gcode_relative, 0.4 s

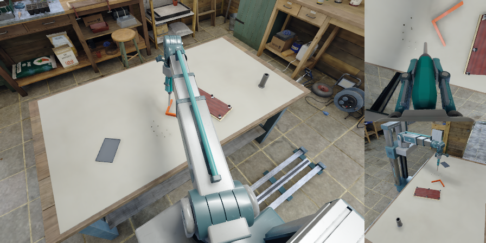R 646 -196 276, -2 12 -99, 25 -96 -12, 28. Base. Camera 18 130 902, 51 -33 -79, -54 -84 0

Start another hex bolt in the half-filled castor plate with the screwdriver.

G91 G1 X14.3 Y71.9 Z-45.4 A-3.2 B0.5 C0.0 S0.0
